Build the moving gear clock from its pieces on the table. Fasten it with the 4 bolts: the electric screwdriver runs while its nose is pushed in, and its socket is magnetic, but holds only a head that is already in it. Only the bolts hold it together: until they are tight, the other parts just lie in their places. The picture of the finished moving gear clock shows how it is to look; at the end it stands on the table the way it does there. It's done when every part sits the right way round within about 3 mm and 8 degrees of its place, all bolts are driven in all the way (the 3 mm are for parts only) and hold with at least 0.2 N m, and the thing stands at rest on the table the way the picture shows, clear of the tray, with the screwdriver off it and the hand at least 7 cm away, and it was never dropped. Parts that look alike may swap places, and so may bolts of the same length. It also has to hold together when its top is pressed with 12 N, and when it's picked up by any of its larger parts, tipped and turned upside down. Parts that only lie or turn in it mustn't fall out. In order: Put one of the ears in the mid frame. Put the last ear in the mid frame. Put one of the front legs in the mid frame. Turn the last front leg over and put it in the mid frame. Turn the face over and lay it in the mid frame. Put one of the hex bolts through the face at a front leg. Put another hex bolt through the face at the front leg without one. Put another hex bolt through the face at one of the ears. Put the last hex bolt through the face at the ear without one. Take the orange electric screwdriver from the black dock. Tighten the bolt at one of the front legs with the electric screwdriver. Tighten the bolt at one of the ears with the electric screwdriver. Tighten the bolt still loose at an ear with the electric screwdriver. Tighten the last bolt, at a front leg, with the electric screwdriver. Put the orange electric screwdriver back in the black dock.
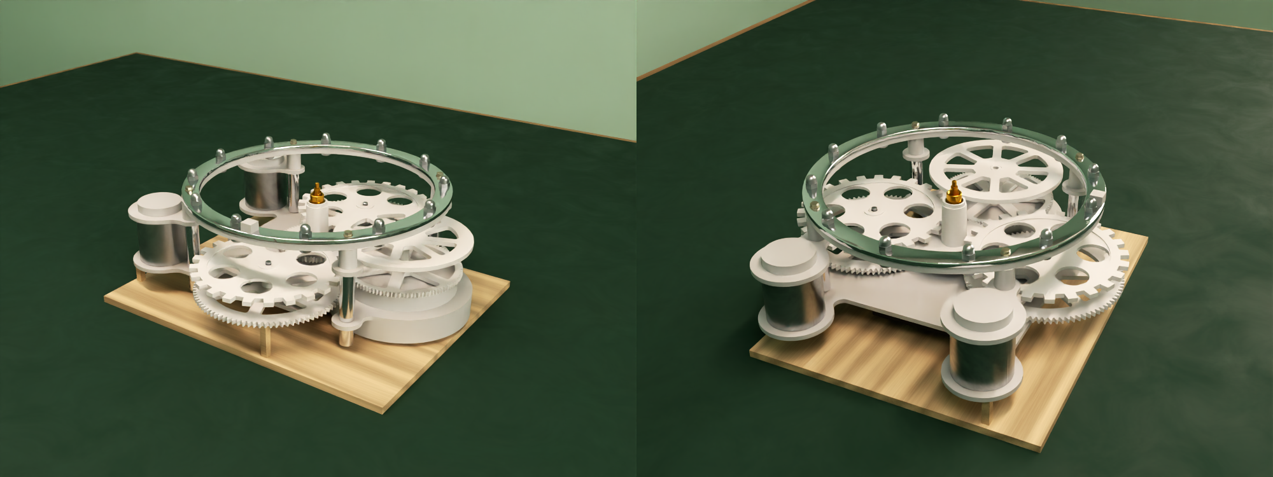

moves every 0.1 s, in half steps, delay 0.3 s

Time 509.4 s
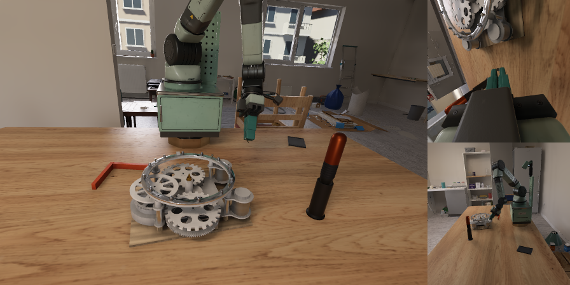C525 R529566402494582442478555580006e510441428

R426496415503480526500
R424498417503480526500
R426502415504480528500
R428504413506480527500
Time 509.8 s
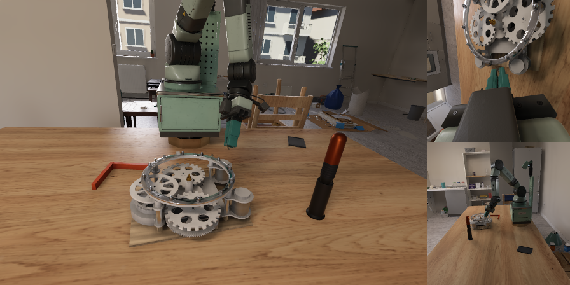C525 R513565384487581443456547576006e500439424

R429506419506478527500
R429506421506478527500
R425508421508478529500
R427510425508478529500
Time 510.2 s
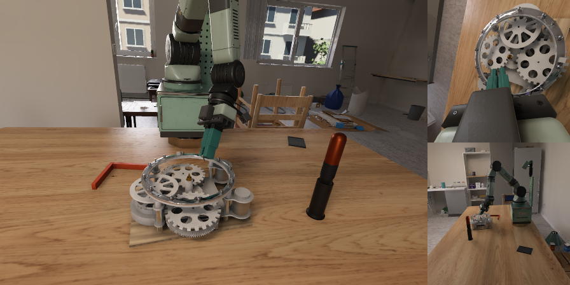C525 R497566366480580444436533570006e494440419

R435514434508478529500
R451516448508480527500
R471516465505484522500
R487518481504490516500
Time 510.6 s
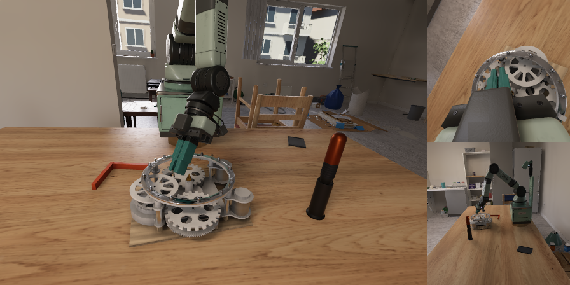C525 R481568349472578444420513559006e493445413

R497520492
R502518498500498502500
hold
R502504500
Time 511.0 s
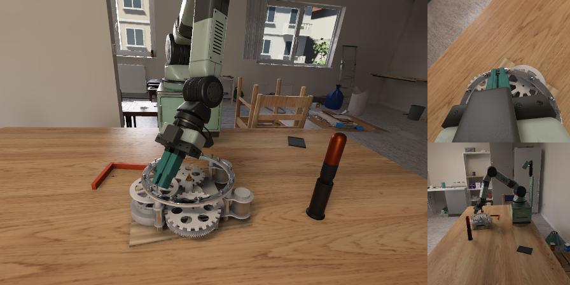C525 R475572343467576444414499551006e496452409

hold
hold
hold
hold
